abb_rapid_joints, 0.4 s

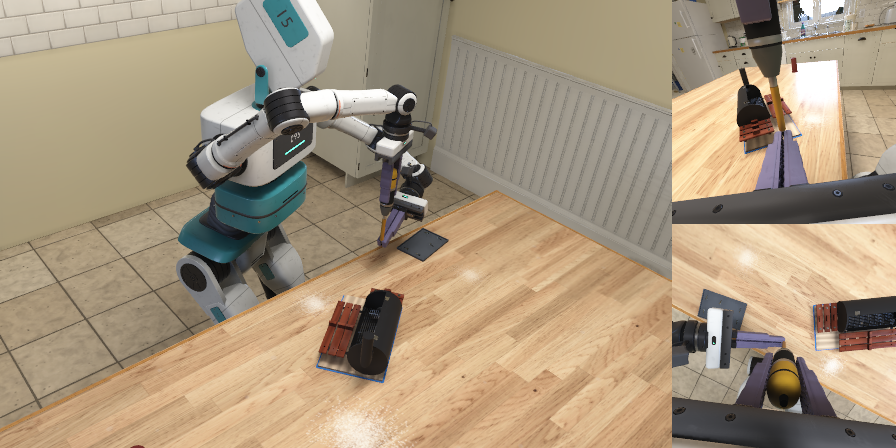R joints 134 6 -115 80 -43 84 61, 434 0 274, 0 -1 -100, 0 -100 1, 36. L joints 41 46 -52 105 -63 51 -63, 431 12 116, 0 -94 -35, -100 0 0, 3. Torso joints 279. Base. Camera 935 -1310 1094, -37 75 -55, 88 48 6
T_ROB_R: MoveAbsJ [134.2,5.7,-115.0,79.9,-42.9,83.6,61.0], vmax, fine, tool0;
T_ROB_R: g_MoveTo 36.0;
T_ROB_L: MoveAbsJ [41.4,46.5,-51.8,104.8,-63.2,51.2,-63.3], vmax, fine, tool0;
T_ROB_L: g_MoveTo 2.6;
Set_torso [278.9];
Set_base [0.0,0.0,0.0];

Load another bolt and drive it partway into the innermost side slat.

T_ROB_R: MoveAbsJ [134.3,5.9,-115.0,80.9,-43.4,82.8,61.5], vmax, fine, tool0;
T_ROB_R: g_MoveTo 26.0;
T_ROB_L: MoveAbsJ [38.0,45.7,-49.5,103.4,-59.7,51.1,-68.2], vmax, fine, tool0;
T_ROB_L: g_MoveTo 5.4;
